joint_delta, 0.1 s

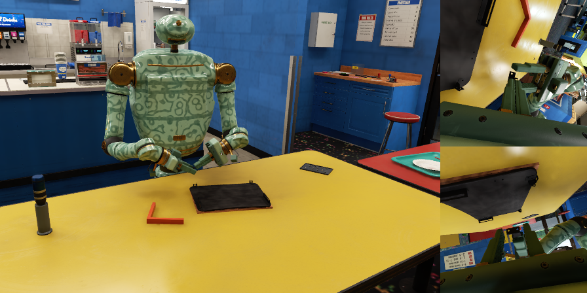R joints 14 11 -19 104 100 -99 148, 389 -14 126, -3 87 -50, -100 -1 4, 35. L joints 12 7 -15 108 97 -105 -115, 385 14 138, 0 -86 -50, 9 -50 86, 0. Torso joints 351. Base. Camera 1709 -414 661, -89 35 -30, 36 93 3

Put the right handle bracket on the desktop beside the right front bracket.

R502517505511519496508500 L500500500500500500500501
